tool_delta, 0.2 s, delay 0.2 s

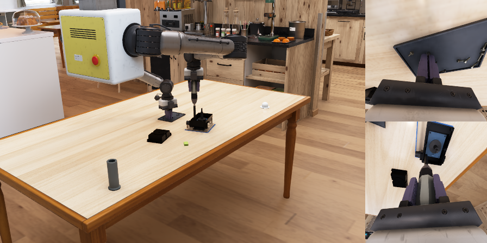R 44 511 1888, 0 100 1, 100 0 -3, 31. L -99 717 2059, 3 100 -4, 87 0 50, 2. Base. Camera 733, -1 34 94, 100 3 0

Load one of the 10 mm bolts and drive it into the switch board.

R500500503500500500469 L500499503500500500498 B500500500
